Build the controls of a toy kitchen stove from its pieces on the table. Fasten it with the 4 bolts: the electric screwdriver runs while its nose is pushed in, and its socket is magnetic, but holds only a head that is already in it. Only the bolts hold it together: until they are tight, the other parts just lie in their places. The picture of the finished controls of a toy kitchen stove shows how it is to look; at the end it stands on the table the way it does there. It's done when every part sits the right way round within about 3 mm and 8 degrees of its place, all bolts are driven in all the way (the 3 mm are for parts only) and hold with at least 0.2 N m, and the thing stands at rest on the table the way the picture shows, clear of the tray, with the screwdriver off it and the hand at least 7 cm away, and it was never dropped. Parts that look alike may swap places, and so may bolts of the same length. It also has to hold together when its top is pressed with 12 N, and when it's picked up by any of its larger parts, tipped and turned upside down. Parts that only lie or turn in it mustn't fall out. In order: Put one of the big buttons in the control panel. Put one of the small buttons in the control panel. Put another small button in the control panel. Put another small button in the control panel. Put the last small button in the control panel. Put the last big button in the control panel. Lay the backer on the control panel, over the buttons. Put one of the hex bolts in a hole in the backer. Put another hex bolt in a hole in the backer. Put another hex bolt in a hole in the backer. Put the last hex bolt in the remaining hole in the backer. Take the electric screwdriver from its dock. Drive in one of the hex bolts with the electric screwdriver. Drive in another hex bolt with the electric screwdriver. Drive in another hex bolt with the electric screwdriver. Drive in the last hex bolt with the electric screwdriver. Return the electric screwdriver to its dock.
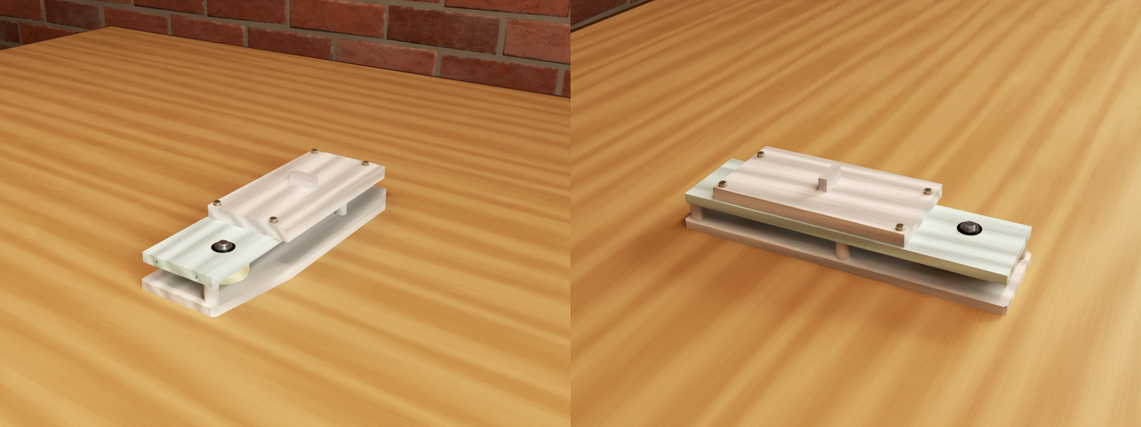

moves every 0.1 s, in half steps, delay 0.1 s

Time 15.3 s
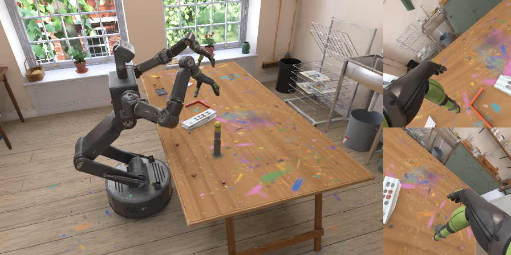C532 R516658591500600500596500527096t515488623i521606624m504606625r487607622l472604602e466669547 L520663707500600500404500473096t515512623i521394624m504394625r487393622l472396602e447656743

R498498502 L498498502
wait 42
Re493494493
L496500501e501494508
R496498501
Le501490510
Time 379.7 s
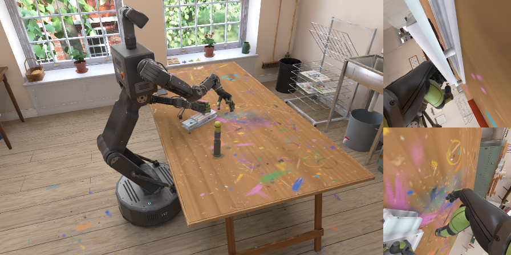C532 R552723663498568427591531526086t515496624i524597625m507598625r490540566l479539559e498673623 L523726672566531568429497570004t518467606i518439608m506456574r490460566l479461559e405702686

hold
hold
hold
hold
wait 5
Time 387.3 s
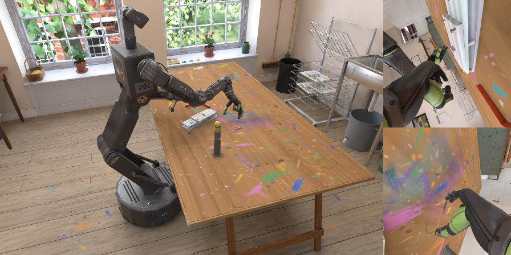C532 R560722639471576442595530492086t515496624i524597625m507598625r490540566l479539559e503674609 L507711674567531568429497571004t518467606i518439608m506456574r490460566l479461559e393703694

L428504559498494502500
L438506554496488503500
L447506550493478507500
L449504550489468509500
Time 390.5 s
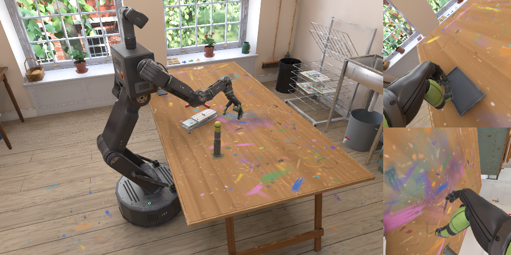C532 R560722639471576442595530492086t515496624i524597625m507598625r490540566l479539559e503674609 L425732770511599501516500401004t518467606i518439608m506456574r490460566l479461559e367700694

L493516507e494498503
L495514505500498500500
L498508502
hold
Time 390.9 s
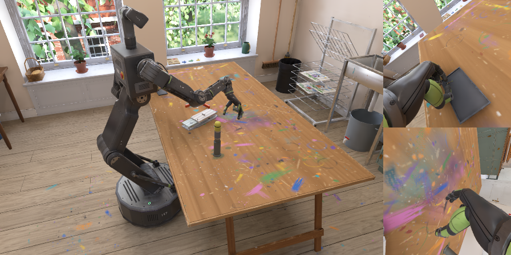C532 R560722639471576442595530492086t515496624i524597625m507598625r490540566l479539559e503674609 L424735772513599503521500402004t518467606i518439608m506456574r490460566l479461559e365699695

hold
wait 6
L500498502
L499502506500498500500
L499504506
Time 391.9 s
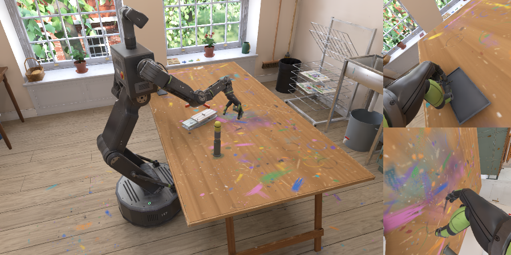C532 R560722639471576442595530492086t515496624i524597625m507598625r490540566l479539559e503674609 L424736772513599503521500402004t518467606i518439608m506456574r490460566l479461559e366699695

L500504502502498498500
L500504500
L498504498500500500500
L500502498
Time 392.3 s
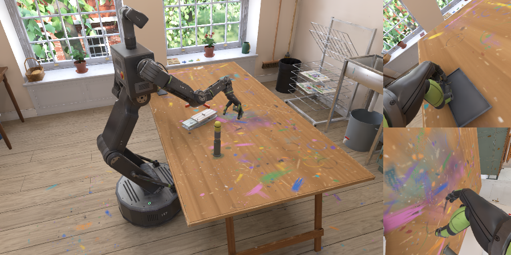C532 R560722639471576442595530492086t515496624i524597625m507598625r490540566l479539559e503674609 L424737773514599504522500403004t518467606i518439608m506456574r490460566l479461559e366700695

L500502498
L500504498
L498498498
hold
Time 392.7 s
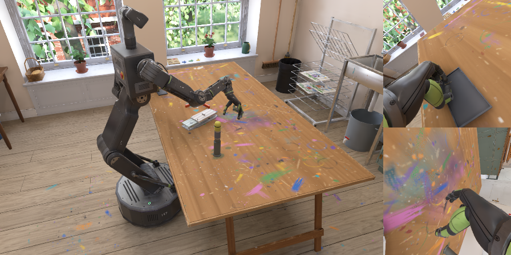C532 R560722639471576442595530492086t515496624i524597625m507598625r490540566l479539559e503674609 L424738773514599504522500402004t518467606i518440607m506456574r490460566l479461559e366700695

Li500500501
hold
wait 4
L499500496
L499500492i499499500
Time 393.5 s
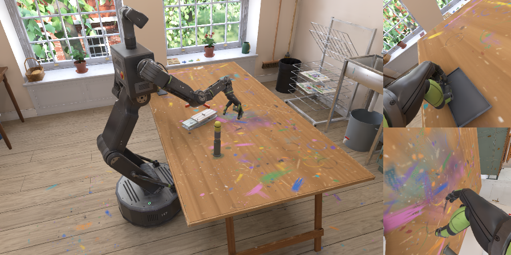C532 R560722639471576442595530492086t515496624i524597625m507598625r490540566l479539559e503674609 L424738773513599503522500402004t518467606i518440608m506456574r490460566l479461559e366700695

L501500490
L501500490
L501500492
hold
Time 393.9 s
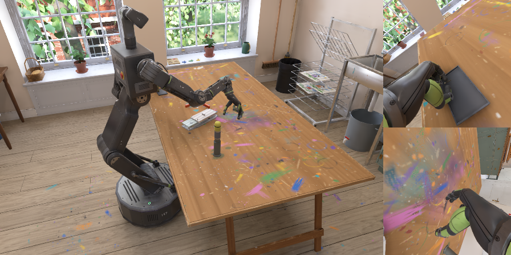C532 R560722639471576442595530492086t515496624i524597625m507598625r490540566l479539559e503674609 L424738772513599503522500402005t518467606i518439608m506456574r490460566l479461559e366700693

hold
L498500498i500501500
hold
hold
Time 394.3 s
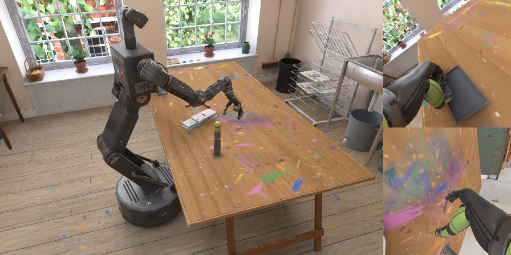C532 R560722639471576442595530492086t515496624i524597625m507598625r490540566l479539559e503674609 L424738771513599503522500402005t518467606i518438608m506456574r490460566l479461559e366700693

Le527510475
Li500502499
hold
hold
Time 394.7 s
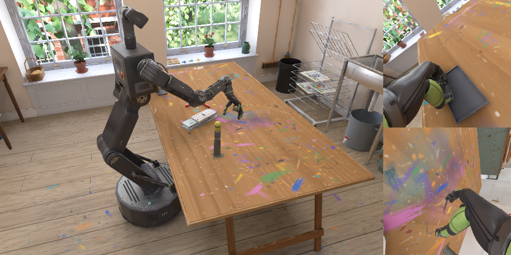C532 R560722639471576442595530492086t515496624i524597625m507598625r490540566l479539559e503674609 L424738771514599503522500402004t518467606i518439608m506456574r490460566l479461559e370701690

Li500501500
L500502500
hold
L500500498
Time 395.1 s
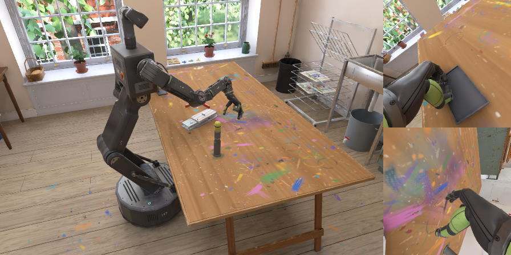C532 R560722639471576442595530492086t515496624i524597625m507598625r490540566l479539559e503674609 L424738771513599504522500403004t518467606i518440607m506456574r490460566l479461559e370701690

Lt500499500i500501500
Lt500496499i500503499m501500498r500500498l500500499
L500502498t501494498i501505498m501500497r500500497l500500497
Li501505498m500500497
Lt500497499m500500497r500500497l500500498
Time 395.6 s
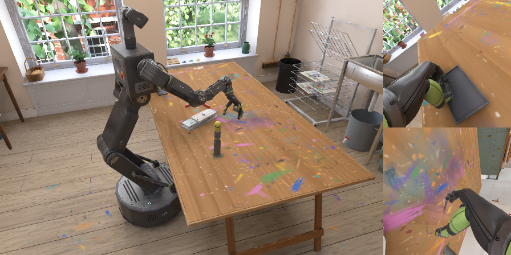C532 R560722639471576442595530492086t515496624i524597625m507598625r490540566l479539559e503674610 L424738771513599503522500402000t518463605i519443606m506456572r490459564l479461558e370701690

Lt500498499i500502500m500500497r500500497l500500498
Lt500498499i500502500m500500497l500500498
L500498500t500497499i500503499m500500497r500500497l500499498
L500500500t500498500i500502500m500500497l500499498
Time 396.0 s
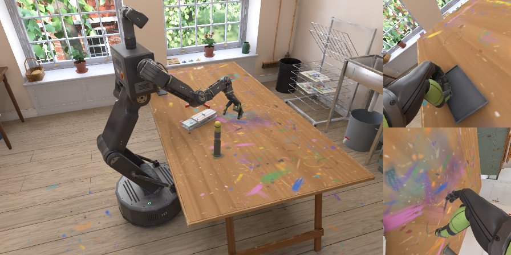C532 R560722639471576442595530492086t515496624i524597625m507598625r490540566l479539559e503674609 L424739771513599503522500402000t518460604i519446606m506456568r490460561l479460555e370701690

L498502498t500499500i500501500m500500497r500499497l500499498
L498502498t500500501i500500501
Lt500501501i500499501m500500501r499499500
Lt500499500i500501500l500500501
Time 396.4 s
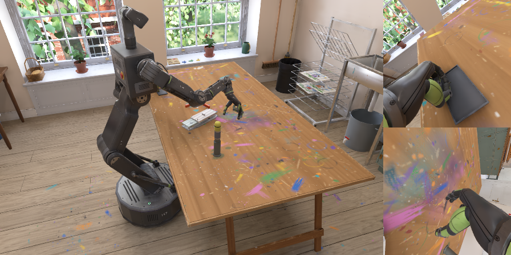C532 R560722639471576442595530492086t515496624i524597625m507598625r490540566l479539559e503674609 L424739771514599503522500402000t518460604i519446606m506456565r490459558l479459552e370701690

Lr500500502
Lt500498500m500500501
Ll500500501
hold
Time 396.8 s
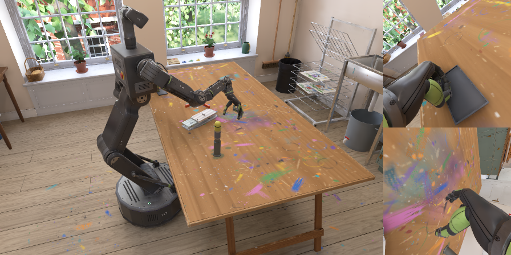C532 R560722639471576442595530492086t515496624i524597625m507598625r490540566l479539559e503674609 L424739771514599503522500402000t518460605i519446606m506456566r490459559l479459553e370701690

Li500502500
hold
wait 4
Le596516432
hold
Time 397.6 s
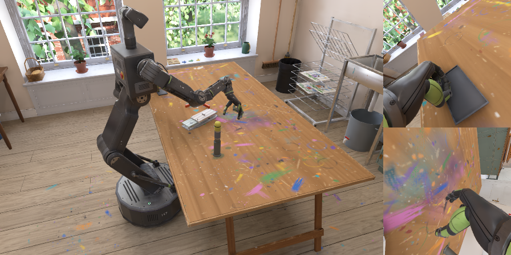C532 R560722639471576442595530492086t515496624i524597625m507598625r490540566l479539559e503674610 L424738772513599504522501402000t518460605i519447607m506456567r490459560l478459554e370701690

Lt500497499
hold
hold
L498498498t500498499
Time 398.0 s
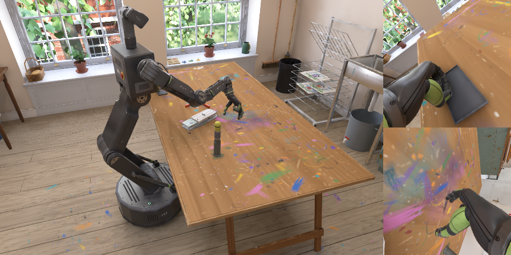C532 R560722639471576442595530492086t515496624i524597625m507598625r490540566l479539559e503674610 L424739771514599503522500402000t518460605i519447606m506456567r490459560l478459554e382703681

L501490496r500500499e491500507
L505482493500506500500t500497499m500500499r500499499l500500499e474498517
L509476489500518500500t500498499e454494526
L514476484500528500500e437488534
